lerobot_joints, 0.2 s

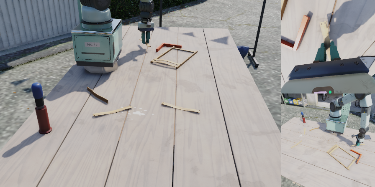R joints -56 52 4 115 -9 15 -51, 210 328 47, -3 -2 -100, -89 -46 3, 18. Camera 402 -1425 634, -11 87 -48, 99 13 0
{"j1.pos": -56.1, "j2.pos": 51.8, "j3.pos": 3.8, "j4.pos": 115.0, "j5.pos": -8.6, "j6.pos": 15.1, "j7.pos": -50.7, "grip.pos": 19}

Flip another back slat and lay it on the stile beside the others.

{"j1.pos": -46.6, "j2.pos": 49.4, "j3.pos": 6.1, "j4.pos": 118.0, "j5.pos": -12.0, "j6.pos": 16.4, "j7.pos": -62.7, "grip.pos": 15}
